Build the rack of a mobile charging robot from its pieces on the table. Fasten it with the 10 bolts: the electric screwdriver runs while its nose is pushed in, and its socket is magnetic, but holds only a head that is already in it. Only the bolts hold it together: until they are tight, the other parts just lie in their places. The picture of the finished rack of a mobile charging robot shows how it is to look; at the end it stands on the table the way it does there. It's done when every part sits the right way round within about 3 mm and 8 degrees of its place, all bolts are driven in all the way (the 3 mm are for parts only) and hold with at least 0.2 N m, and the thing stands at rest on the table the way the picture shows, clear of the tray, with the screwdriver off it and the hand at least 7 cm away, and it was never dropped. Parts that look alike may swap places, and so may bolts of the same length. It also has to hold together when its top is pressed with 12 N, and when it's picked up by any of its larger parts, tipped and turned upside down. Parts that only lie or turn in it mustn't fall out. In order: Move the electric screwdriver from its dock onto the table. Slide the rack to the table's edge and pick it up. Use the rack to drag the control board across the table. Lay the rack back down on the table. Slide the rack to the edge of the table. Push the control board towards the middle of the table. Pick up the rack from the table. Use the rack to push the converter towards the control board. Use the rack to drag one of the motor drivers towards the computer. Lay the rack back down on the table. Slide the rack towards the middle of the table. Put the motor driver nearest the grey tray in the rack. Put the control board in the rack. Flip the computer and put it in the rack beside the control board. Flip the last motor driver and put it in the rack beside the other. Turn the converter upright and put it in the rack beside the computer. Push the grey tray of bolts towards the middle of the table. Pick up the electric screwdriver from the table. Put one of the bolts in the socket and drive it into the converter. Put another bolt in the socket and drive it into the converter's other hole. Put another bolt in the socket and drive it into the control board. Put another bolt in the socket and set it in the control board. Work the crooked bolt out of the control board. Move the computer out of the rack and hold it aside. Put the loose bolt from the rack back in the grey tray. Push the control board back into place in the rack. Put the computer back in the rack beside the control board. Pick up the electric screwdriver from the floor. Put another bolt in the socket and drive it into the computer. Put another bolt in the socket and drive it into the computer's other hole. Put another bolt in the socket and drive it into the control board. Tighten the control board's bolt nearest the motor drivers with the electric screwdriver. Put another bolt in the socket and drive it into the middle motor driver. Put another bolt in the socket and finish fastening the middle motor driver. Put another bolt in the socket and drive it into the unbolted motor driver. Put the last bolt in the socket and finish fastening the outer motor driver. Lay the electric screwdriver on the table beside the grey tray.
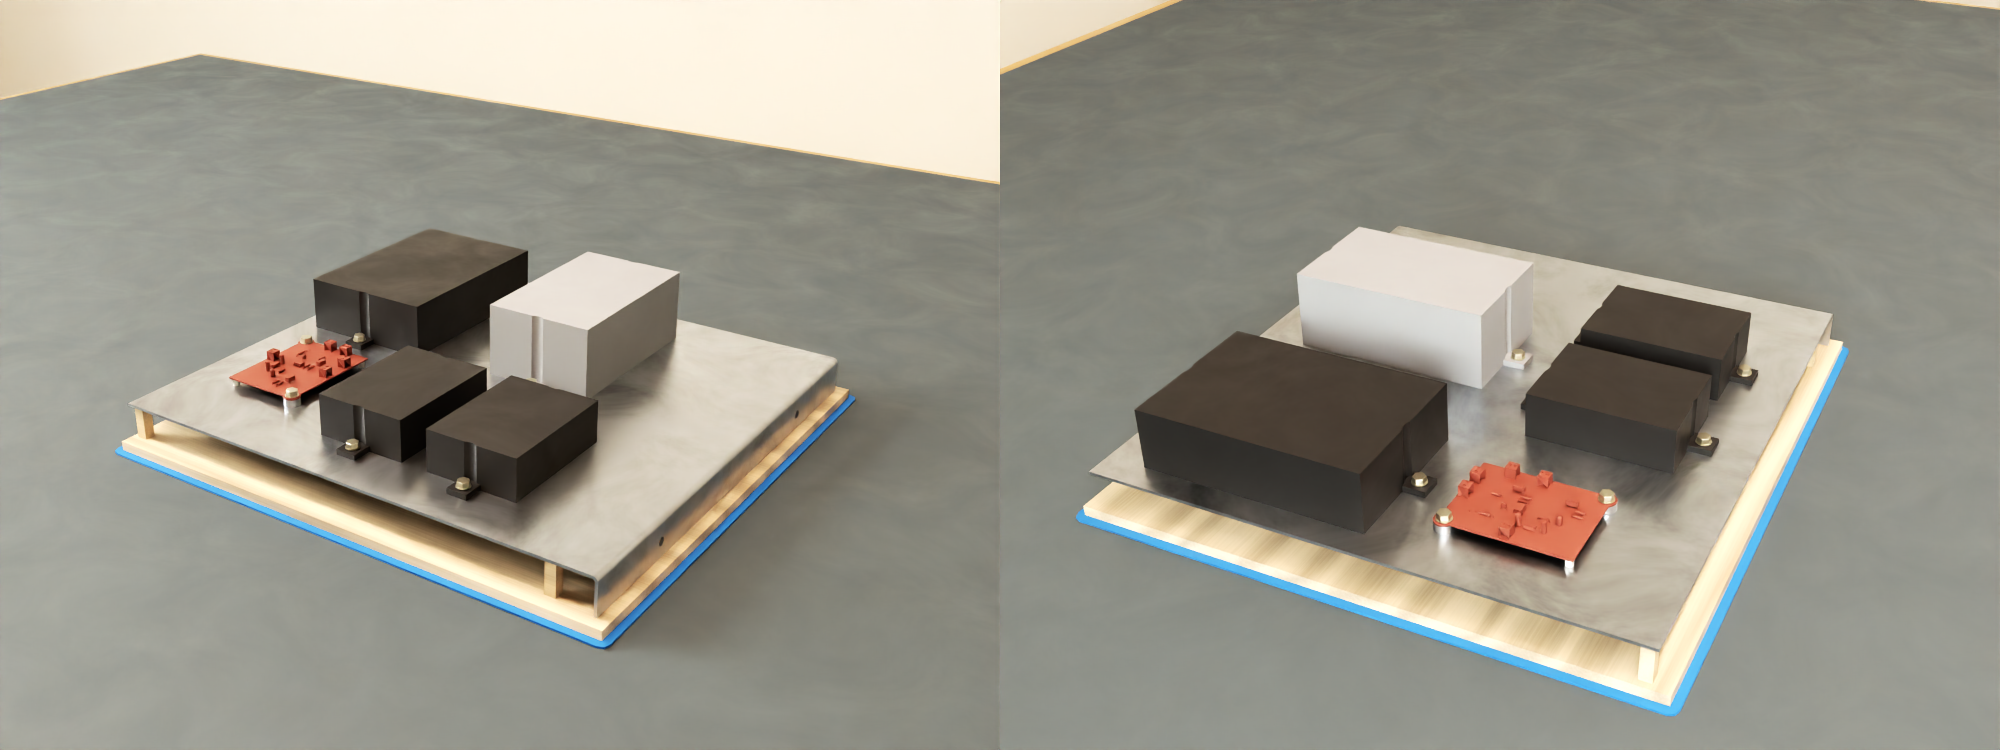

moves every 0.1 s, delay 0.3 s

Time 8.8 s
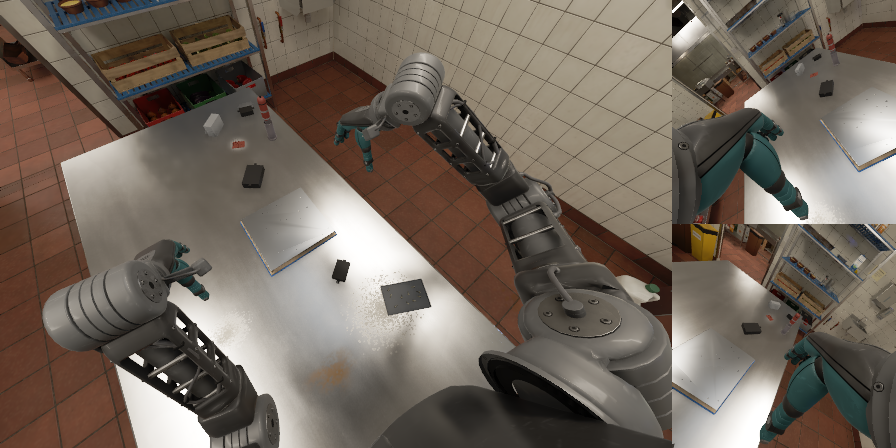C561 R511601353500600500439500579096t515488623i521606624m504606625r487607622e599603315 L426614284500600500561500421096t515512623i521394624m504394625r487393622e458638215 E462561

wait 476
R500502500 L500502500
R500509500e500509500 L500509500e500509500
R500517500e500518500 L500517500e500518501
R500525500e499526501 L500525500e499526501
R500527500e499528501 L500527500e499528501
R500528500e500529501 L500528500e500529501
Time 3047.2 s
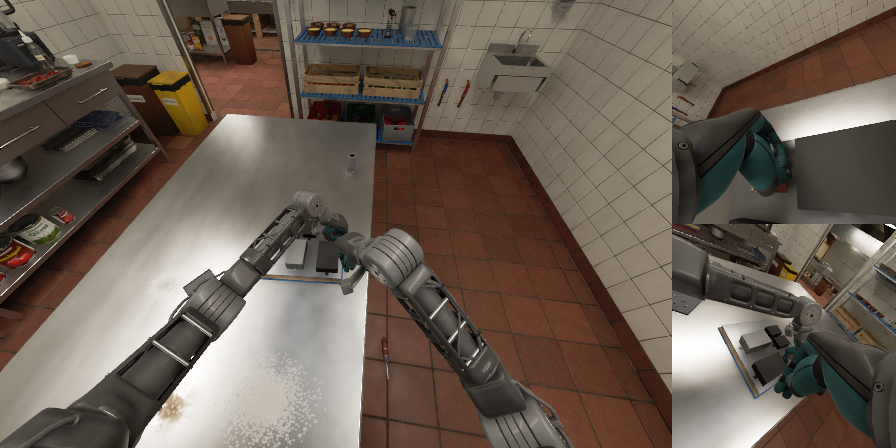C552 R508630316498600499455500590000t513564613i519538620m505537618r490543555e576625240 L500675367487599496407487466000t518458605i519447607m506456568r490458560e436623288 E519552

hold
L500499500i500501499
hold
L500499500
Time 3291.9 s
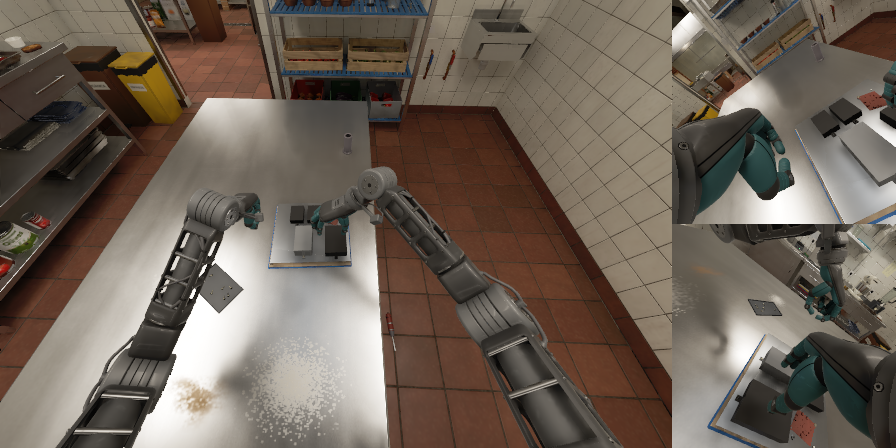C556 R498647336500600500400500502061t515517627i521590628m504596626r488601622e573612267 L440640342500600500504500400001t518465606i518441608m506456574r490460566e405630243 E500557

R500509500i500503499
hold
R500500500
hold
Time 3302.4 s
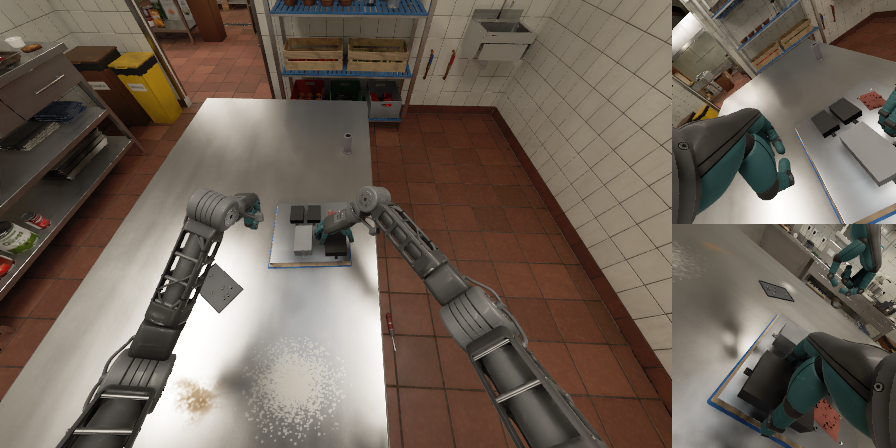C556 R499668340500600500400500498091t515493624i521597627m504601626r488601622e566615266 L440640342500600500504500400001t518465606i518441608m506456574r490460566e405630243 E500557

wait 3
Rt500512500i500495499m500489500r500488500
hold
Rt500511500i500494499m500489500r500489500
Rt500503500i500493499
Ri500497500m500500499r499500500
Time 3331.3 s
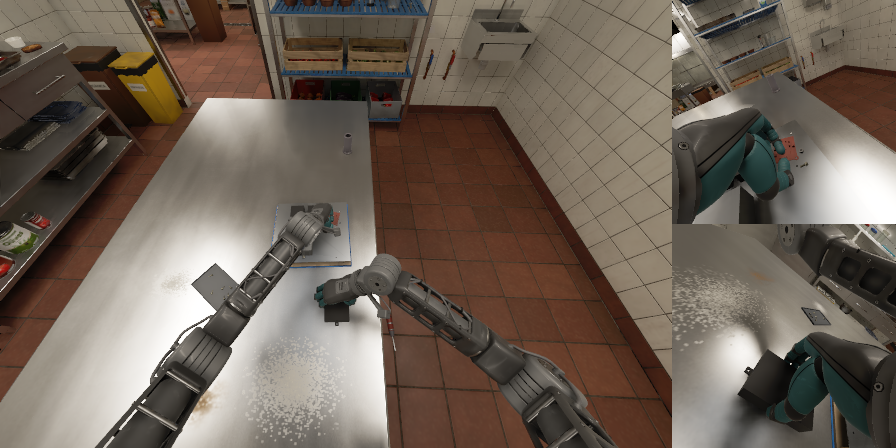C556 R500672289500600500400500498062t515510624i521587626m504587625r488588621e594632238 L496666355525596512495514401001t518465606i518441608m507456570r490459566e429632251 E500557

hold
Lm500500502
hold
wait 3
Ri500491500
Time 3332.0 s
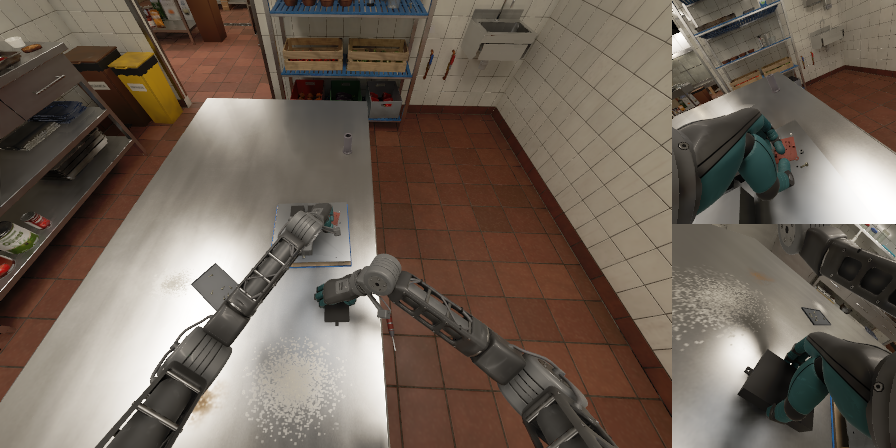C556 R500672289500600500400500498062t515510624i521587626m504587625r488588621e594632238 L496666355525596512495514401002t518465606i518441608m507456574r490460566e429632251 E500557

hold
hold
hold
hold
hold
Rt499518498
hold
hold
hold
Rt500518498
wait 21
Rr500497501
hold
hold
Rr500499500
hold
hold
hold
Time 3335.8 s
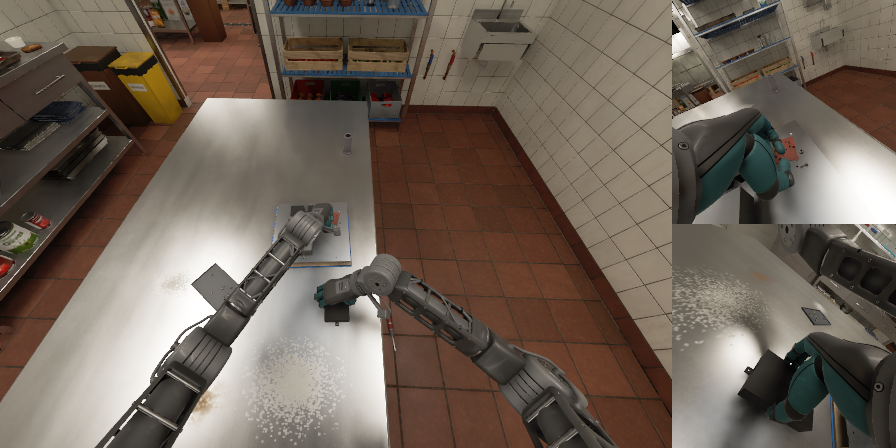C556 R500672289500600500400500498062t515510624i521587626m504587625r487589622e594632238 L496666355525596512495514401002t518465606i518441608m507456574r490460566e429632251 E500557

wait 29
L502503500498502500500
L506508500496504500500
L509511499494507501500
L510513499493508501500
L508513499494507501500
L506512500495505500500
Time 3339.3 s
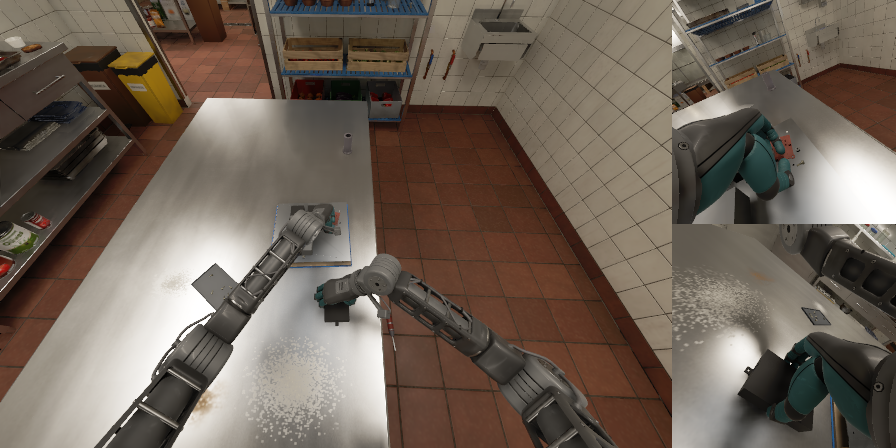C556 R500672289500600500400500498062t515510624i521587626m504587625r487589622e594632238 L497668355525596508491510401002t518465606i518441608m507456574r490460566e430631252 E500557

L503510500497503500500
L501509500
L500507500
L500504500
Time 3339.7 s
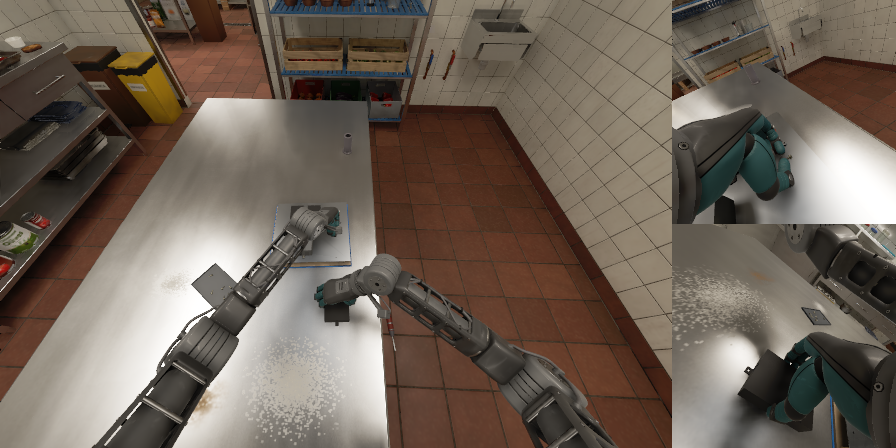C556 R500672289500600500400500498062t515510624i521587626m504587625r487589622e594632238 L500673354525597497482502402002t518465606i518441608m507456574r490460566e433628256 E500557

hold
hold
hold
hold
hold
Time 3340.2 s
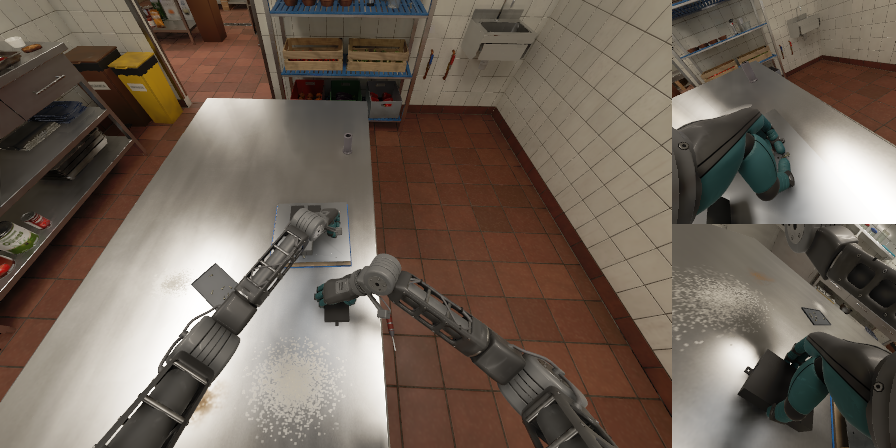C556 R500672289500600500400500498062t515510624i521587626m504587625r487589622e594632238 L500675354525597497481502402002t518466606i518441608m507456574r490460566e434628256 E500557

Lt500499501
hold
hold
hold
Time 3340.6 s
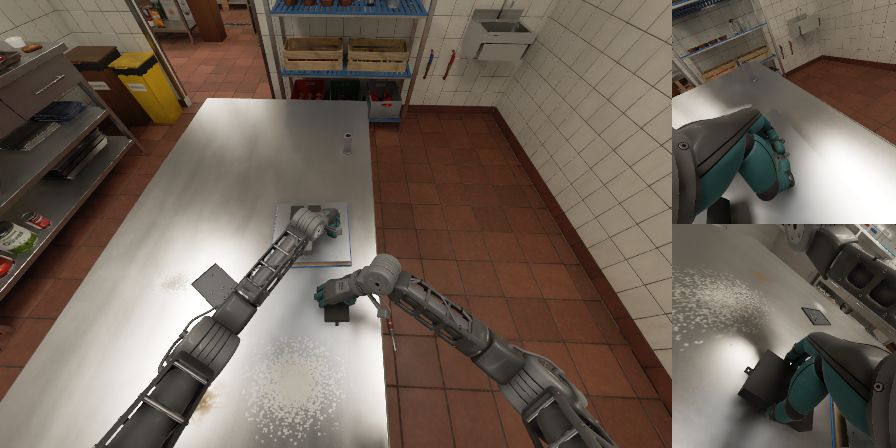C556 R500672289500600500400500498062t515510624i521587626m504587625r487589622e594632238 L500675354525597497481502402002t518466606i518441608m507456574r490460566e434628256 E500557

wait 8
Lt499499501
hold
hold
hold
Rt501518498 Lt500499500
hold
hold
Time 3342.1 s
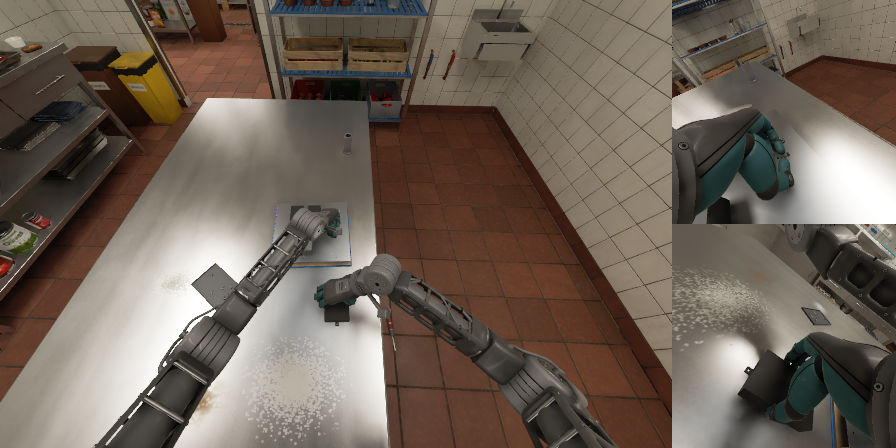C556 R500672289500600500400500498062t515510624i521587626m504587625r487589622e594632238 L500675354525597497481502402001t517465607i518441608m507456574r490460566e434628256 E500557

Rt500518498
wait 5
Rr501499500
hold
Rt499518498
hold
hold
hold
hold
Rt500518498
hold
Lt500500499
hold
hold
hold
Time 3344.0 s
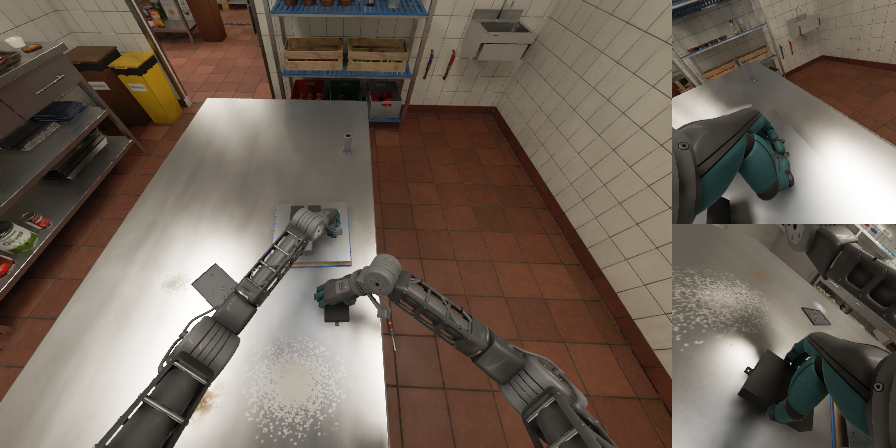C556 R500672289500600500400500498062t515510624i521587626m504587625r488589622e594632238 L500675354525597497481502402001t517465606i518441608m507456574r490460566e434628256 E500557

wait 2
Rr500499500
Li499499501
hold
Lt500500501
Rt501518498
Ri500491500
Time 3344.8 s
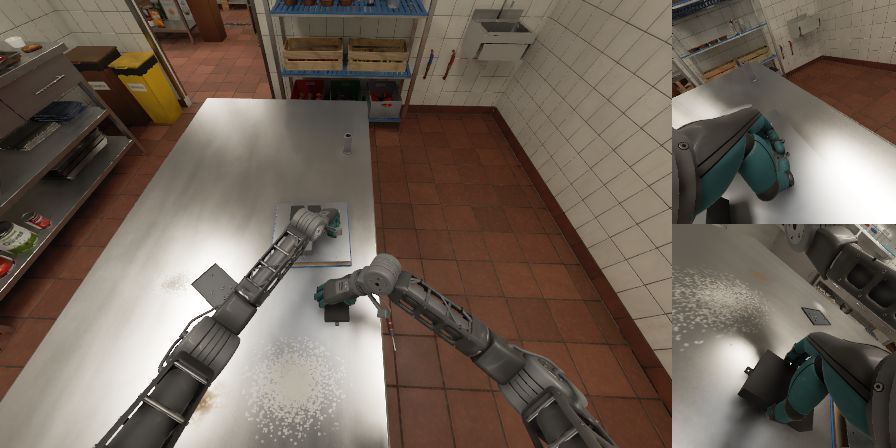C556 R500672289500600500400500498062t515510624i521587626m504587625r488589622e594632238 L500675354525597497481502402001t517465605i518441608m507456574r490460566e434628256 E500557

L500501500t500496501i500505500
L500500500
Rt500518498r499499499 Li501505500
L500500500t500498500i501505499
Rr500498500 Lt500497500
Rr500497500 Lt500497500i500502500
Lt500500499i500501499
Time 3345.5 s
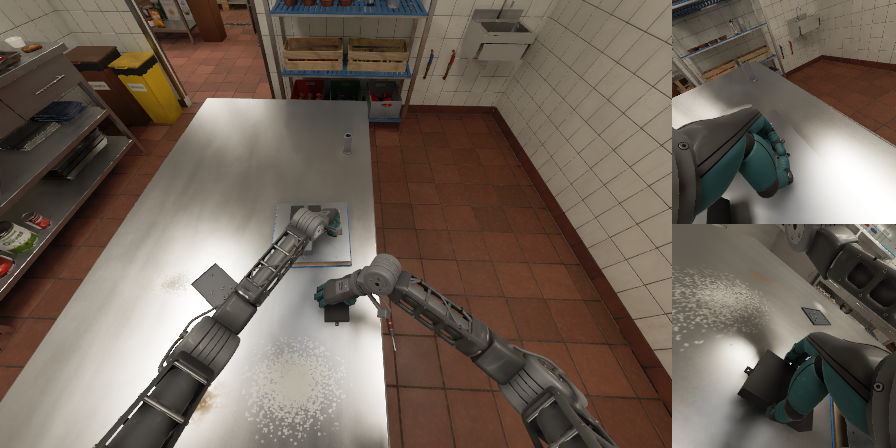C556 R500672289500600500400500498062t516510624i521587626m504587625r488589622e594632238 L500675354525597497481502402000t518462606i519446608m507456574r490460566e434628256 E500557

Lt500498498i500504498m500500498r500500498
Lt501497497i501504497m500500497r500500497
L500500500t500495497i501505497m500500497
L500498500i501505497m500500497r500500497
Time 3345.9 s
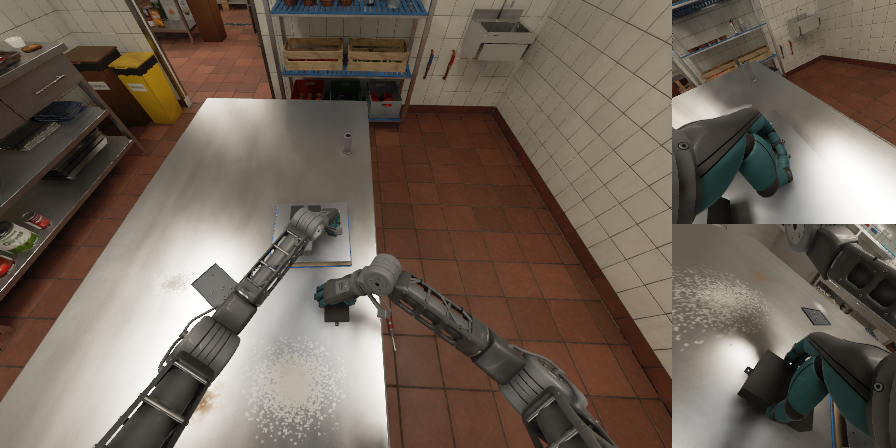C556 R500672289500600500400500498062t516510624i521587626m504587625r487588621e594632238 L500675354524597497481502402000t518461607i519448608m507456574r490460566e434628256 E500557

L500496500t500494497i501506497m500500497r500500497
L500492500m500500497
L500489500t501494497i501506496m500500497r500500497
L500490501m500500497
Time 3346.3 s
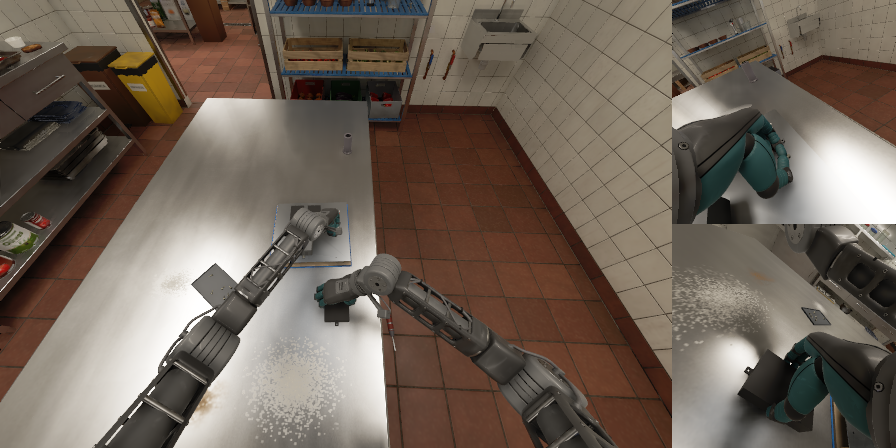C556 R500672289500600500400500498062t516510624i521587626m504587625r487588621e594632238 L500675354524597497481502402000t518461606i519448608m507456571r490459563e434628256 E500557

Lm500500497r500499497
Rt499518498 Lm500500497
L500500500m500500497r500499498
Lm500499498r500499498
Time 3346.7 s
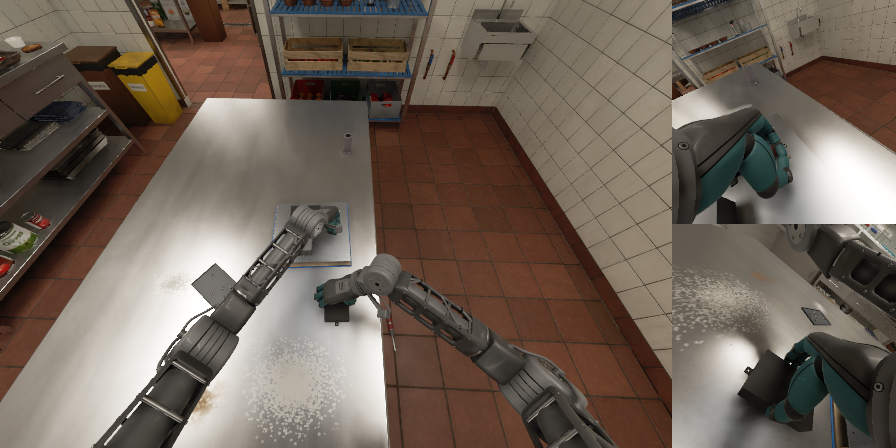C556 R500672289500600500400500498062t516510624i521587626m504587625r487588621e594632238 L500671354524597497481502402000t517461606i519448608m507456567r490459559e433628256 E500557

Lm500499498
Lr500499499
hold
hold
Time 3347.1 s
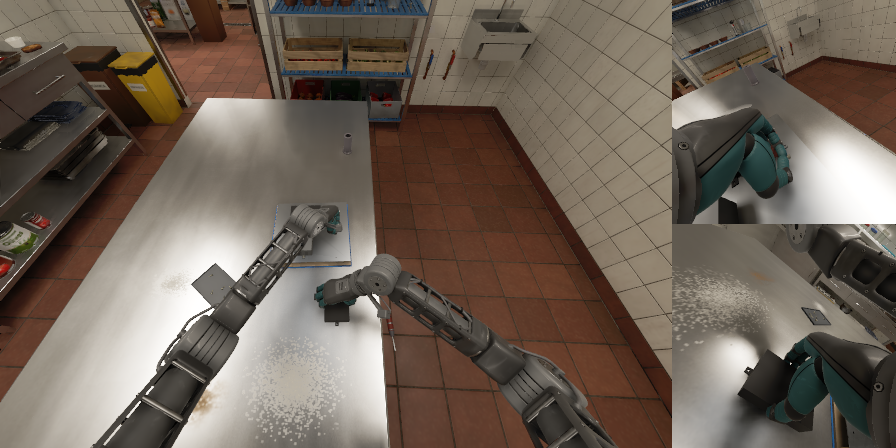C556 R500672289500600500400500498062t516510624i521587626m504587625r487588621e594632238 L500671354524597497481502402000t517461606i519448608m507456564r490458557e433627256 E500557

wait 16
Rr501497500
Lt501495498
hold
hold
hold
hold
Li501507495
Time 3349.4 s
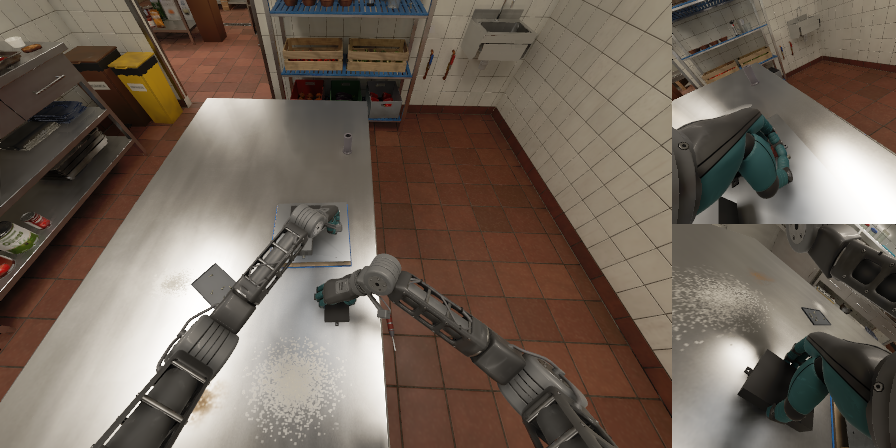C556 R500672289500600500400500498062t516510624i521587626m504587625r488588621e594632238 L500671354524597497481502402000t518461606i519448608m507455562r490457556e433627256 E500557

hold
hold
hold
hold
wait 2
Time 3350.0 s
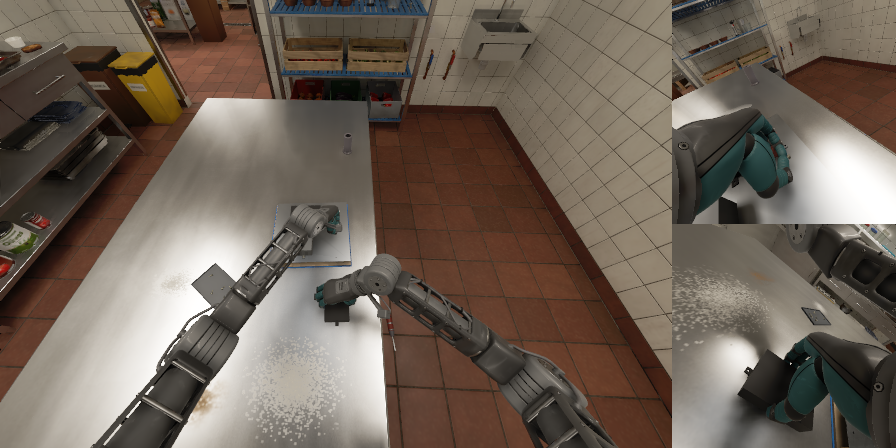C556 R500672289500600500400500498062t516510624i521587626m504587625r488588621e594632238 L500671354524597497481502402000t518461606i519448608m507455562r490457556e433627256 E500557

hold
Rr500498500
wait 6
Lt500495498
hold
hold
hold
hold
hold
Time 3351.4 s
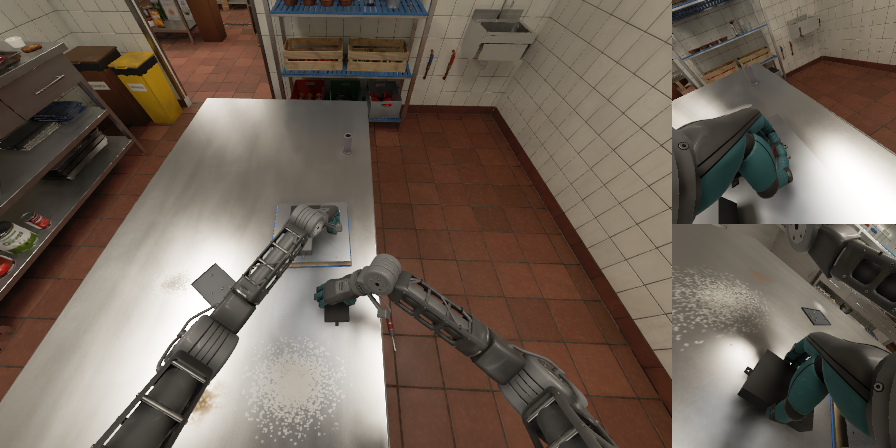C556 R500672289500600500400500498062t516510624i521587626m504587625r487588621e594632238 L500671354524597497481502402000t518461606i519448608m507455562r490457556e433627256 E500557

hold
hold
hold
hold
hold
Rt500518498
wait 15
Rr499497500
hold
hold
hold
hold
hold
Rr501497500
hold
hold
hold
hold
hold
hold
hold
hold
hold
hold
hold
hold
hold
Rt499518498
hold
hold
hold
L500494500
L500484500i502507494
L498476499e491495504
L494474498500501500500
L487478495500506500500
L478486490500512500500
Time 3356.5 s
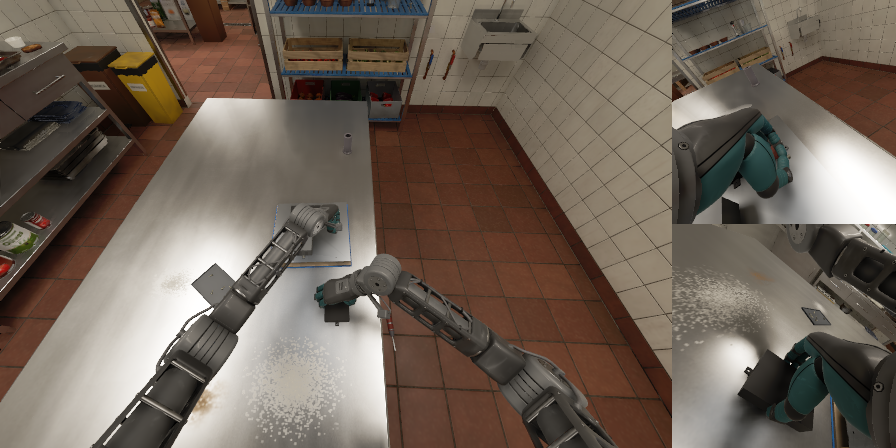C556 R500672289500600500400500498062t515510624i521587626m504587625r488588621e594632238 L500668354524597497481502402000t517461606i519448608m507455562r490457556e433627257 E500557

L470494486500517500500
Rt500518498 L466499484500519500500
L464501484499519500500
L464502484499519500500
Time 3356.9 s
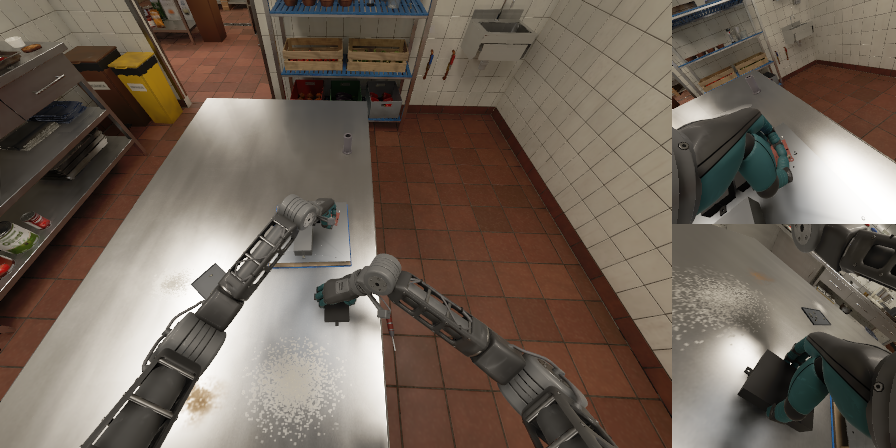C556 R500672289500600500400500498062t515510624i521587626m504587625r488588621e594632238 L495659352524597496473502404000t517461606i519448608m507455562r490457556e425626257 E500557

L463502484499519500500
L463501484500519500500t500496499
L463501484500520500500
L463501484500520499500
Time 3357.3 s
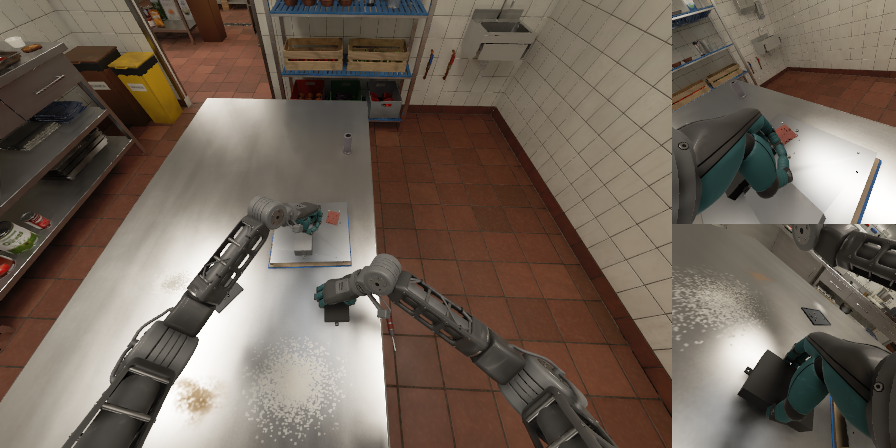C556 R500672289500600500400500498062t515510624i521587626m504587625r488588621e594632238 L481659345522597489449502414000t517461606i519448608m507455562r490457556e412626253 E500557

L463502484499519500500
L464502484499519500500
L465502483499519500500
L464503484499519500500
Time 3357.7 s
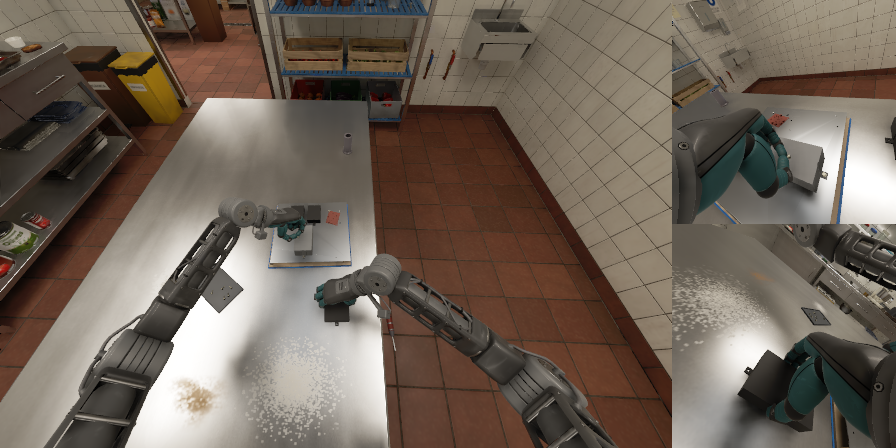C556 R500672289500600500400500498062t515510624i521587626m504587625r488588621e594632238 L465660339518597484427503432000t517461606i519449608m507455562r490457556e402624250 E500557

L464504483500519500500
L464505483500519500500
L463507483499520500500
L463507483499520500500
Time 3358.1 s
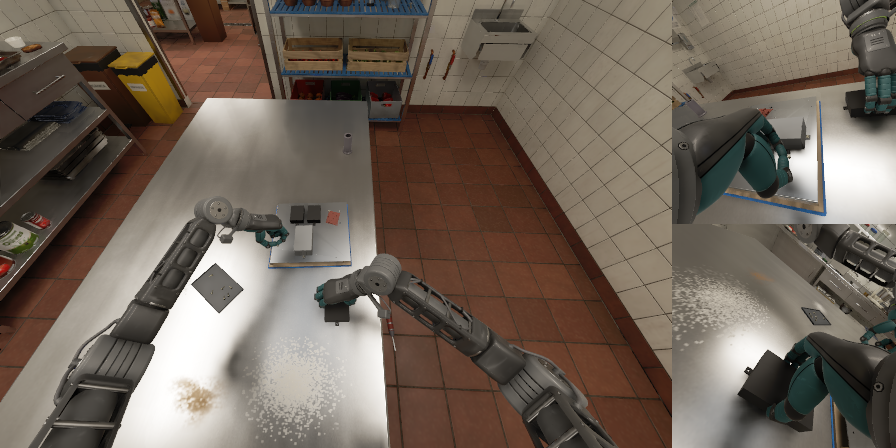C556 R500672289500600500400500498062t515510624i521587626m504587625r488588621e594632238 L450661331513597480412502453000t517461606i519449608m507455562r490457556e396621248 E500557

L464508483500519500500
L464510483500519501500
L463511483500519501500
L464511483499519500500
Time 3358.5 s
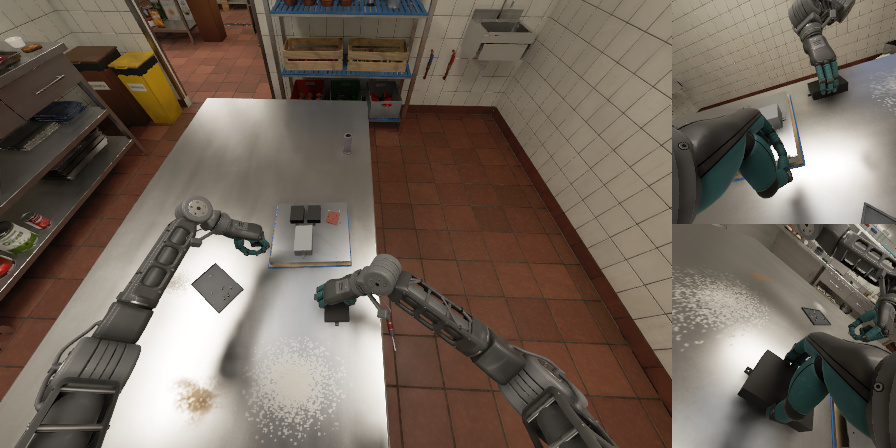C556 R500672289500600500400500498062t515510624i521587626m504587625r488588621e594632238 L435663324507597477402503480000t517461606i519449608m507455562r490457556e392618247 E500557

L464511483499519500500
L463511483500519501500
L466511484500518501500
Rr500498500 L471512486500516500500
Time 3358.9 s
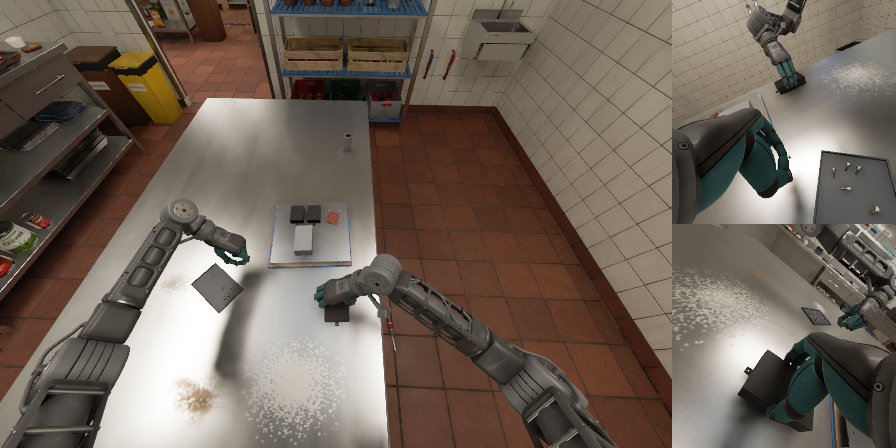C556 R500672289500600500400500498062t515510624i521587626m504587625r488588621e594632238 L420668317501597476400502506000t517461606i519449608m507455562r490457556e389616247 E500557

L480515491500511500500
L490519495
L497518498
L500514500
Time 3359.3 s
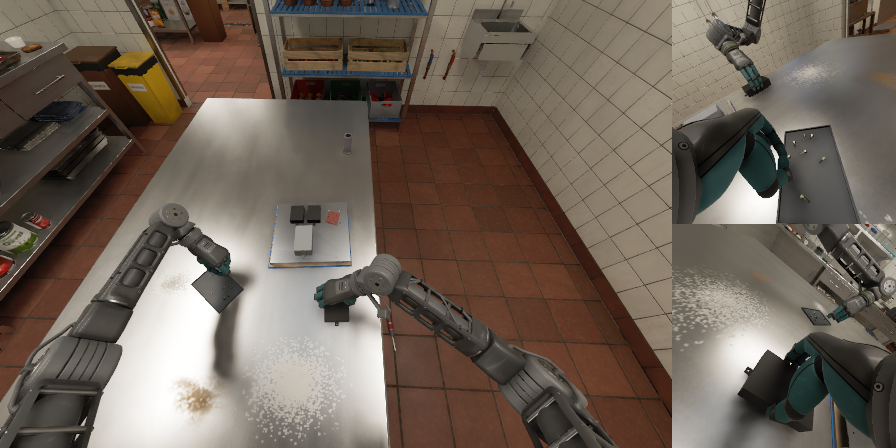C556 R500672289500600500400500498062t515510624i521587626m504587625r488588621e594632238 L405672311495597477405502531000t517461606i519449608m507455562r490457556e387614247 E500557

L501509501
hold
hold
hold
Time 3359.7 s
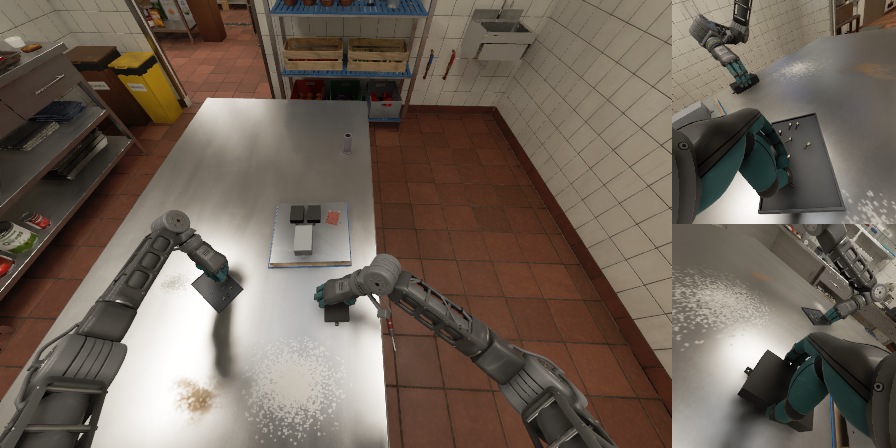C556 R500672289500600500400500498062t515510624i521587626m504587625r488588621e594632238 L402679310494597477406502535000t517461606i519449608m507455562r490457556e389615248 E500557

hold
hold
hold
hold
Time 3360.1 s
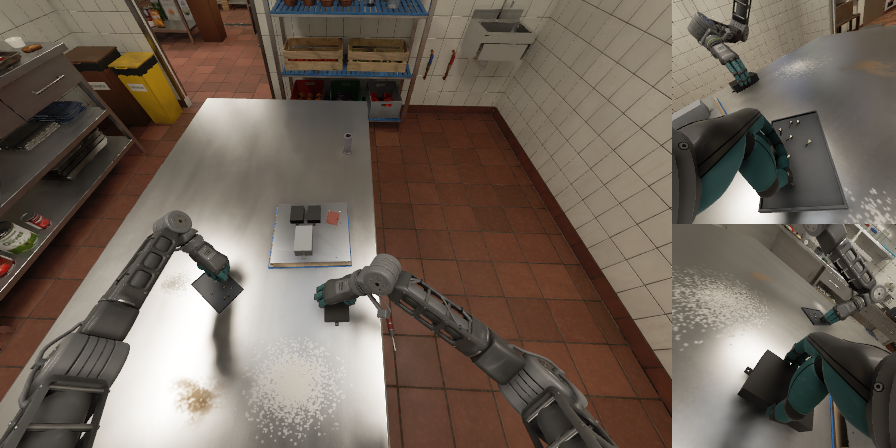C556 R500672289500600500400500498062t515510624i521587626m504587625r488588621e594632238 L403680310493597477406502535000t518461606i519449608m507455562r490457556e389615248 E500557

Lt500498500i501503498
Lt500501500i500499500
Lt500503500i500498500
Lt500505500i499495500
Lt500508500i499491500m500501503r500501503
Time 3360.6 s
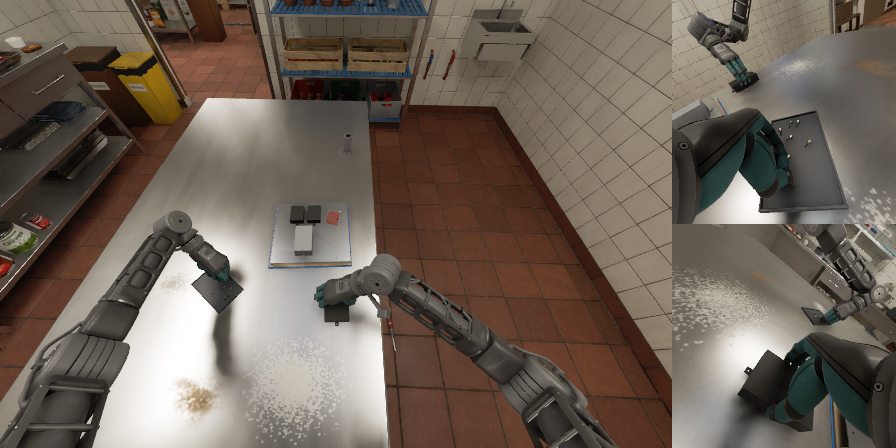C556 R500672289500600500400500498062t515510624i521587626m504587625r488588621e594632238 L403680310493597478406502535000t518461606i519448608m507455562r490457556e389615248 E500557

Lt500509501m500502507r500502506
Lm500502508r500503507
Lt500501501m499501507r500501506
Lt500497499m499499505r500500504
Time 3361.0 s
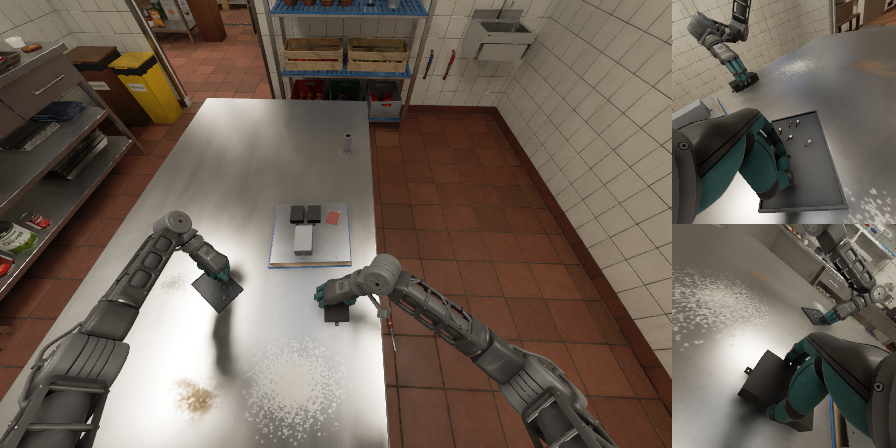C556 R500672289500600500400500498062t515510624i521587626m504587625r488588621e594632238 L403680310493597477406502535001t518465606i519443608m507455563r490457556e389615248 E500557

Lr500500503
L500496500t500498500
L500491500m500500501
L499483500
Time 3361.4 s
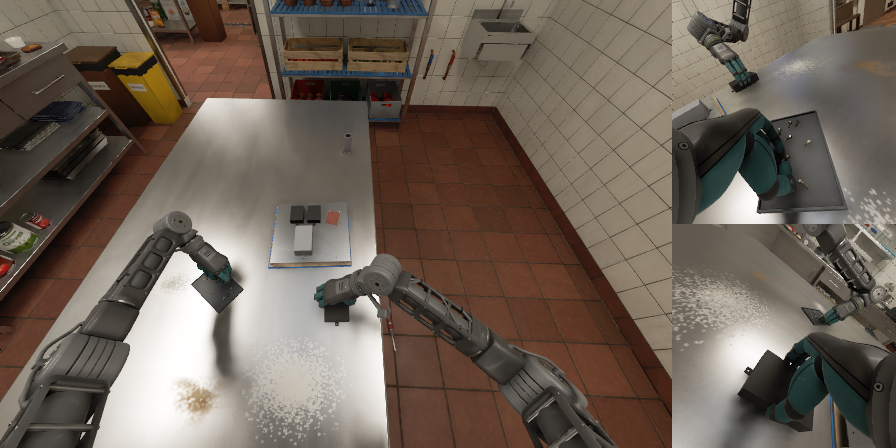C556 R500672289500600500400500498062t515510624i521587626m504587625r488588621e594632238 L403680310493597477406502535006t518469607i518439608m506457572r490460564e389615248 E500557

L500478500
L500473500e490491497
L500470501e487486499
L499476501
